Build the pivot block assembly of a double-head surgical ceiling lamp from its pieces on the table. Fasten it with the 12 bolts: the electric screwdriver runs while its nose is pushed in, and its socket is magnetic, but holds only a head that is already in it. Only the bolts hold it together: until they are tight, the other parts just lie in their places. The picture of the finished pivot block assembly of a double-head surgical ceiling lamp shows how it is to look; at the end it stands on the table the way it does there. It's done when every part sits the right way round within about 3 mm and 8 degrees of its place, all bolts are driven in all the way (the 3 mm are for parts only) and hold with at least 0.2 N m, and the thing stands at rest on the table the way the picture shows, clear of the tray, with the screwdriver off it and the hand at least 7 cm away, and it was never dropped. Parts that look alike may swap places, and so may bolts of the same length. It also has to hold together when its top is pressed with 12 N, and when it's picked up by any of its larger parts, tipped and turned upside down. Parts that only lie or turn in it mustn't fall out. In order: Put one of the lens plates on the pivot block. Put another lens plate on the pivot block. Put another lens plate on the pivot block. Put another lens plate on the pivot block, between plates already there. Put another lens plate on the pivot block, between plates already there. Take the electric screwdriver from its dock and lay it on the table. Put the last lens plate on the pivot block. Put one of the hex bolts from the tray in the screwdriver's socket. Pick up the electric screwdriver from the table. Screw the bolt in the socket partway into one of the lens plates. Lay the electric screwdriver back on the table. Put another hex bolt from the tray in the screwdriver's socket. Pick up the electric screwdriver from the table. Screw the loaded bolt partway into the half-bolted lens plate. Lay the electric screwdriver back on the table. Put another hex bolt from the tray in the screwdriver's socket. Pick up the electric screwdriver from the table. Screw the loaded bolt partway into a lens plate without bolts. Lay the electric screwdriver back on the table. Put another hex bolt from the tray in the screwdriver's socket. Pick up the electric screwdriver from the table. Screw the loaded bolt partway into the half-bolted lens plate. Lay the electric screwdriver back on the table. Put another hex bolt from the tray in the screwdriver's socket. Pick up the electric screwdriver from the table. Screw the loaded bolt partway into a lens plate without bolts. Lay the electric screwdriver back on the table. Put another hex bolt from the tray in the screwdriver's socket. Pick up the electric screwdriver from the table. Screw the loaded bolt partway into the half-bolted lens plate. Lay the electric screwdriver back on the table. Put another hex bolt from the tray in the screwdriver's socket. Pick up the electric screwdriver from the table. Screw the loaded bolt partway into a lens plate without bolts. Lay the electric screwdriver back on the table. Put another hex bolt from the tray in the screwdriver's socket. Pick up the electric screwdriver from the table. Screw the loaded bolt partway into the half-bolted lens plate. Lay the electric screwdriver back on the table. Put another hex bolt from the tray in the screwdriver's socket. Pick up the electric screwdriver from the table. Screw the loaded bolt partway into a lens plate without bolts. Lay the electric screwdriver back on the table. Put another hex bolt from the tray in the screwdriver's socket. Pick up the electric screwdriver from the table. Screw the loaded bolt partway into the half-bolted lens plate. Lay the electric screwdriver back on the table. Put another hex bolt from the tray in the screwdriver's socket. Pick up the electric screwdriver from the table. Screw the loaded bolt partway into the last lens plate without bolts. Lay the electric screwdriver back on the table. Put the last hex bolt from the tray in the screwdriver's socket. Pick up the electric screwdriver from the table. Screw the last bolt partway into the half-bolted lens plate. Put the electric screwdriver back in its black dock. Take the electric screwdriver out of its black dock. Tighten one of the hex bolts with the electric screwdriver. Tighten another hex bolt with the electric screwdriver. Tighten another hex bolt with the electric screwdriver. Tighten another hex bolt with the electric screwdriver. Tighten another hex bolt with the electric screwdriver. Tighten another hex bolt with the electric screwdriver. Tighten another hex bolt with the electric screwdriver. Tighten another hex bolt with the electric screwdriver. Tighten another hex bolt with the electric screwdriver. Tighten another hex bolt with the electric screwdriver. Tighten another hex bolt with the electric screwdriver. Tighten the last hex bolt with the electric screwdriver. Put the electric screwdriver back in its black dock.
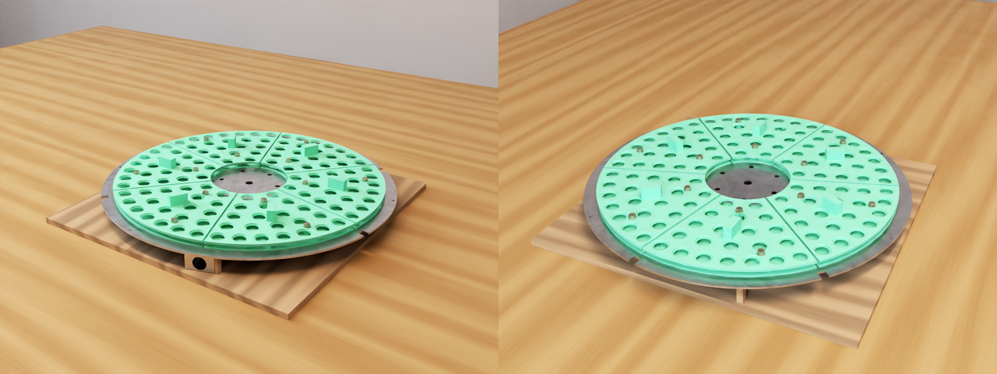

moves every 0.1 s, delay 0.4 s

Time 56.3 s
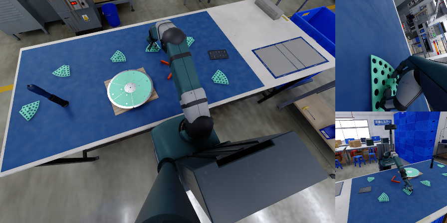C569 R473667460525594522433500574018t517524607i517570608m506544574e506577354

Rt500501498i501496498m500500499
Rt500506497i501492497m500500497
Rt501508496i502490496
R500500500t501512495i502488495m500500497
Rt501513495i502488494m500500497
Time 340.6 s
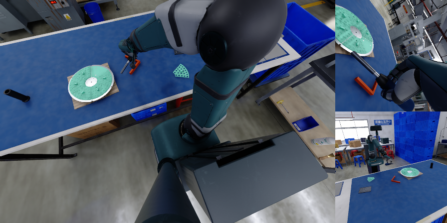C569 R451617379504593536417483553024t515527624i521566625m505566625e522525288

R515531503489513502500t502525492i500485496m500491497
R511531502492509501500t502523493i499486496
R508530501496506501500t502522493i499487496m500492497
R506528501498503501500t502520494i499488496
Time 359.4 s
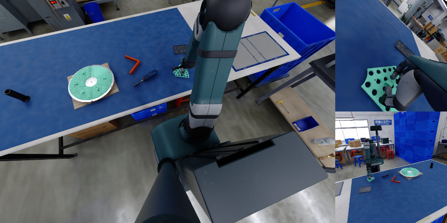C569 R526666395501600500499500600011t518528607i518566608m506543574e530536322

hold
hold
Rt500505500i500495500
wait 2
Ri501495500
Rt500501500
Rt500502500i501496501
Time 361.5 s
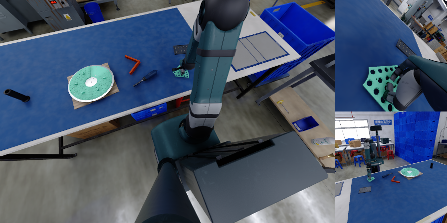C569 R526667395501600500499500600000t518536606i519555607m507543569e530537324

R500497501t500503499i500497498m500500497
Rt500502499m500501498
R500500500
Ri500498499m500501500
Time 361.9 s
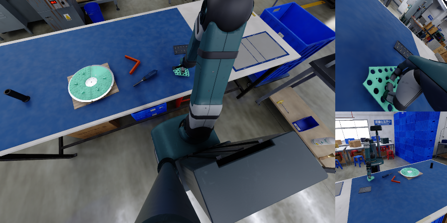C569 R526664395501600500499500600000t518536606i519555608m507543566e530536321

Rm500500501
hold
Rt500503499i501497498m500500501
hold
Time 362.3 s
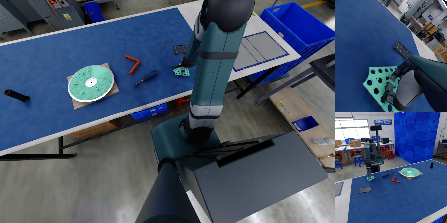C569 R526663395501600500499500600000t518535606i519555607m507544563e530535320

hold
hold
Ri500496498
R500498500
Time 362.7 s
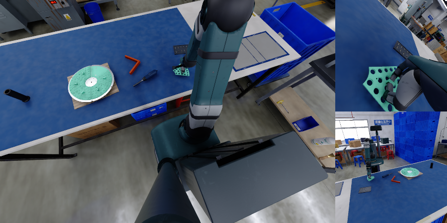C569 R526663395501600500499500600000t518536606i519555608m507544564e530535320

R500489500
R498479501
R490468505500498500500
R480464511500495500500i501497498
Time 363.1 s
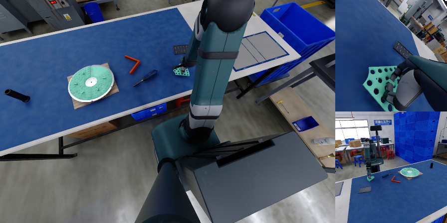C569 R526663395501600500499500600000t518536606i519555608m507544564e530535320

R466474518501492500500t500502499m500500501
R455489523501490500500
R449498524500489500500
R447500522501488500500t500503499
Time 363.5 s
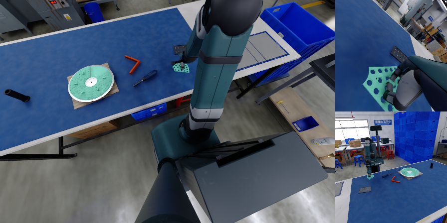C569 R524653397501600500497500600000t518535606i519554608m507544564e530532314

R445500519501488500500
R444500517501489500500
R443500515501490500500
R443499512501490500500
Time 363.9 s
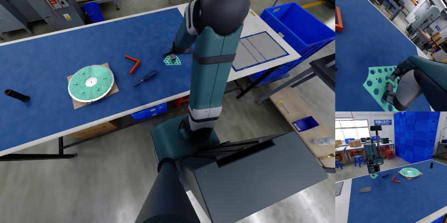C569 R506648406501600501483500599000t518535606i519554607m507544565e525533315

R442499509502490501500
R441499505502490501500
R441498502501490500500
R441498501501490500500
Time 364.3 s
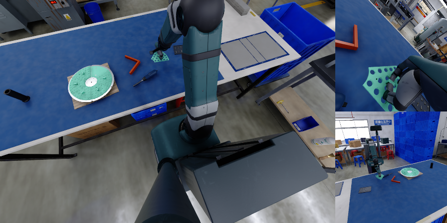C569 R484648413502600502467499595000t518535606i519554607m507544565e517537322

R441499499501490501500
R441501496501490501500
R442501493501491501500
R442500492501491501500
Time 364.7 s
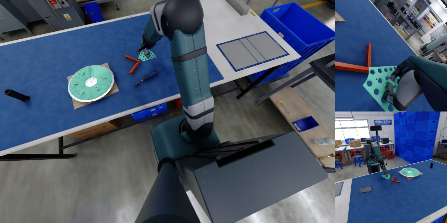C569 R460647416501600503454498589000t518535606i519554607m507544565e508542326

R444500490501491501500
R444501488501491501500
R445500485501491501500
R445499484501491501500t501503499
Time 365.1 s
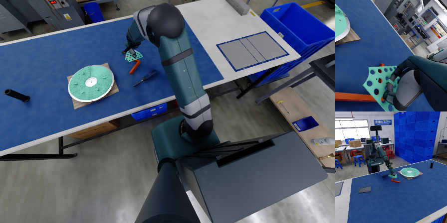C569 R436648415500600505442497581000t518535606i519554607m507544565e498548328

R446499481501491501500
R447500480501491501500
R447500478501491501500
R449501478501492501500
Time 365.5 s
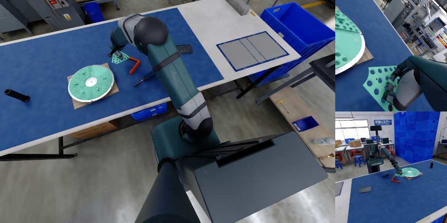C569 R413648411500600506432495573000t518535606i519554607m507544565e488555329

R454502479501493501500
R462504483500494501500
R473508487500496501500
R482513491500497501500
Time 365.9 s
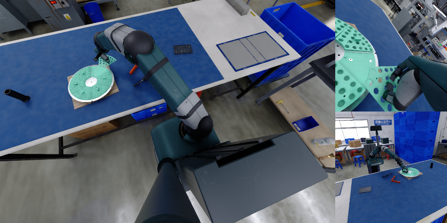C569 R391648403499600507423494564000t518536606i519554607m507544565e478563328

R489517494
R494518497
R497517498
R499513499
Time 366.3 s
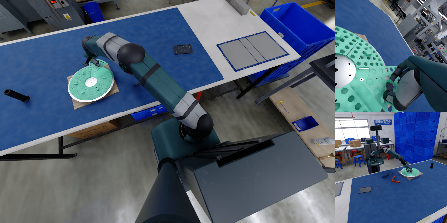C569 R377650397498600507419494558000t518536606i519554607m507544565e471572326

R500507500
R501502500
hold
hold
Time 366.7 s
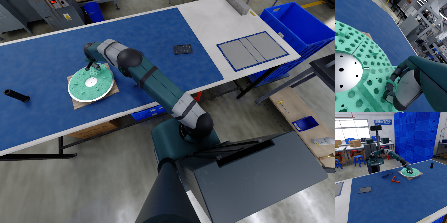C569 R374658395497600507418494557000t518536606i519554607m507544565e468577327

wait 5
R500500500
R500502500500500499500
R499504500499500499500
R499505500499500499500
R499504500
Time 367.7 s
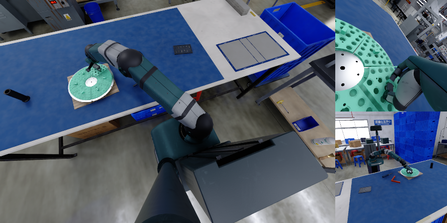C569 R375659395497600507418493557000t518536606i519554607m507544565e468578327

R500503500t500502500
R500503500i500496498
R500503500
R500502500i500497498
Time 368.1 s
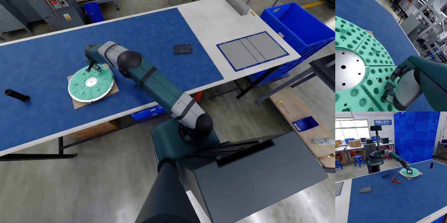C569 R374660395498600506418495557000t518536606i519554607m507544565e467579327

R500500500
hold
Rm500500501
R501500500
hold
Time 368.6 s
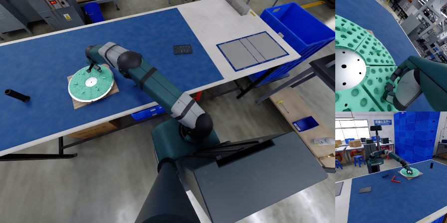C569 R374661395498600506418495557000t518535607i519554607m507544565e467580327

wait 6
R501500499499501500500
hold
R500500498
R500500497
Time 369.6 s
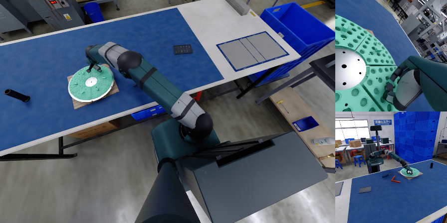C569 R374661395498600506418495557000t518535607i519555607m507544566e467580327

R500500497
hold
R500500499
hold
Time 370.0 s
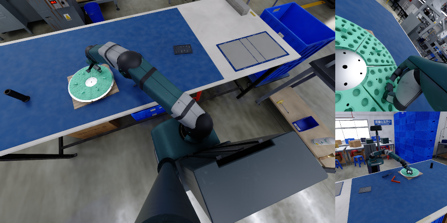C569 R374661395498600505418496558000t518535607i519555607m507544566e467580327

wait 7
R500500500499501500500
R500500500498502501500
R500500500498503501500
R500500500498503502500
hold
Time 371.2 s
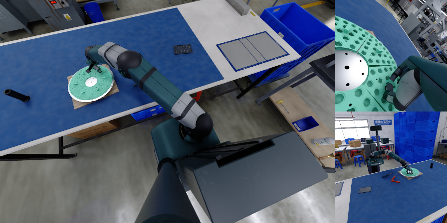C569 R374661394498600505418496558000t518536607i519555608m507544566e467579327

R500500500
hold
hold
hold
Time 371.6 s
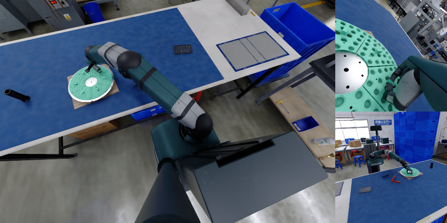C569 R374661394497600503421496561000t518535607i519555607m507544566e467580327

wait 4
Rt500501500i500499500
Rt500499500i500501500
R500500500t500497500i500503500
Rt500495501i499504500
R500499500t500496501
R500497500t500497500
R500495500t500498500i500502500
R500492500t500500499i500504499m500500502
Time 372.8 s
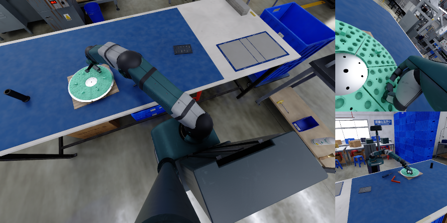C569 R374661394496600502421496561001t518535607i519556608m507544566e467579327

R500488500t500499500i499505500m500499505
R500484499m500500506
R501483499t500498500i499503501m500500505
R501484500i500502500m500500503
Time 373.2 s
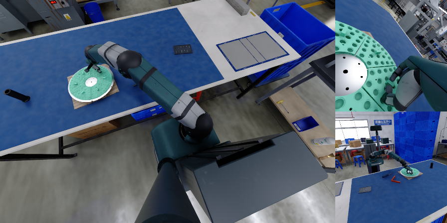C569 R374660394496600502421496561006t518531607i518559608m507544566e467579327

R501490500
Rm500500501
R500499500
hold
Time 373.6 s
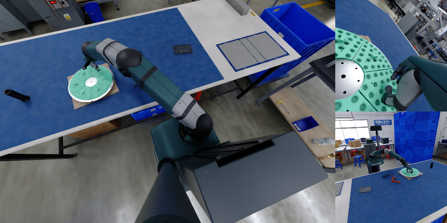C569 R374654393496600502421496561009t518530607i518564608m507544572e468576326

hold
hold
hold
hold
Rm500500501
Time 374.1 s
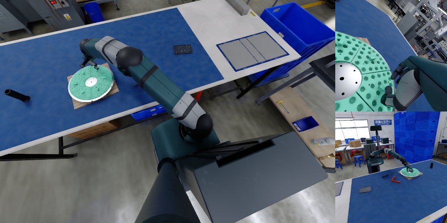C569 R374652394496600502421496561011t518529607i518566608m507544574e468575326

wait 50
R503499499t500505500i500495500
R509497496499501500500
R519496490499502501500
R532497484499503501500i501495500
R541498479499504502500t500501500i501495500
R545499476498505502500t500499500i501495500
R546500476498505501500t500496500i500495500
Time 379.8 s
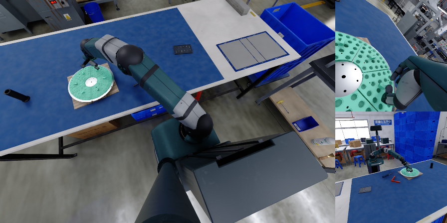C569 R376651392496600502422496562005t518532607i518562608m507544574e469573325

R547501476498504501500i500495500
R548501475498504501500i500495500
R547501475498505501500t500504499i500499499m500500499
R546501475498505501500t501507498i501498498m500500497
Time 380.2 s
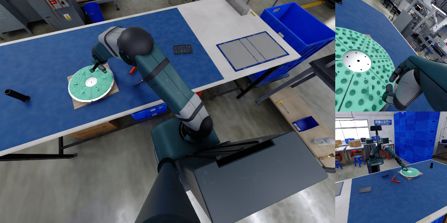C569 R393650383493600501426494567002t518533607i519556608m507544574e478556320

R546501475498505501500t501509497i501497497
R544502475498505501500m500500497
R539507478498504501500t500504499i500497499m500500497
R530514483498503500500t500503499m500500497
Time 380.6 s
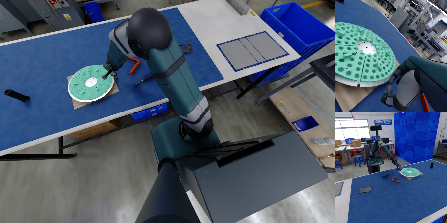C569 R412650372490599499430493571001t518532606i519552608m507544574e489543313

R519522490499502500500t500503499i500497499m500500497
R511527495t500504499i501496499m500500497
R504529498m500500497
R501525499t500505499m500500497
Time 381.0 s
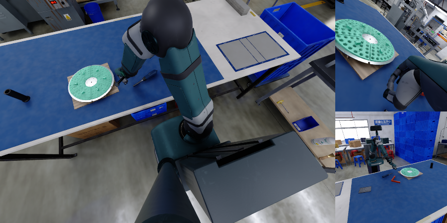C569 R429652362487599498435493576000t518538605i520550606m507544570e499535306

R500519500i500496498m500500497
R501512501t500506498m500500497
Rm500501498
hold
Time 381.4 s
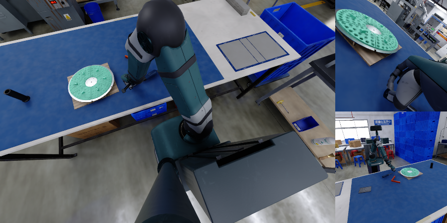C569 R433663360487599498436494577000t518538605i520549607m507544566e496538309

R500500500
hold
hold
hold
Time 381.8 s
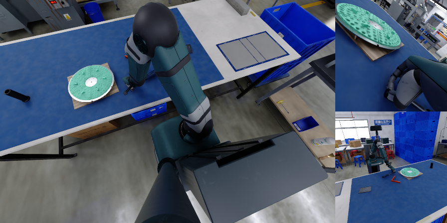C569 R434668360487599498436494577000t517539606i519550607m507545563e493541312

R500501500
R500502500
R501502499
R501502499
R501502500
R500502500
R500502500
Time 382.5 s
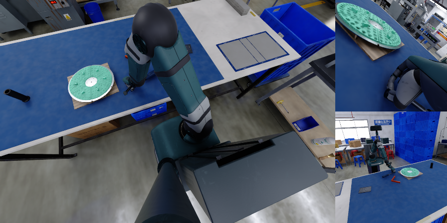C569 R433668360487599498436494577000t517539606i519550607m507545563e493541312

R500500500
hold
hold
hold
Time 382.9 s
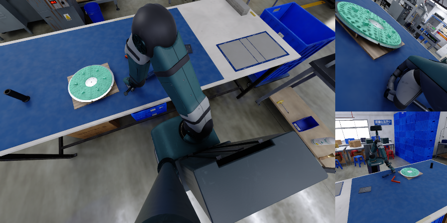C569 R434669360487599498436494577000t517539606i519550607m507545563e492541313

hold
hold
hold
hold
R501500500500501501500
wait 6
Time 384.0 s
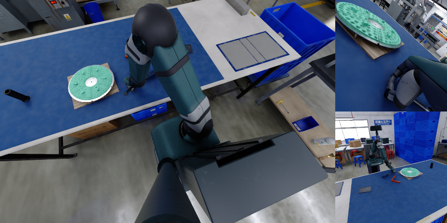C569 R434669360487599498437493577000t517539606i519550607m507545563e492541313

hold
hold
hold
hold
hold
R500501500
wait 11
R500496500
R499488500
R499483500
R500483499
R500488500
hold
R499499500
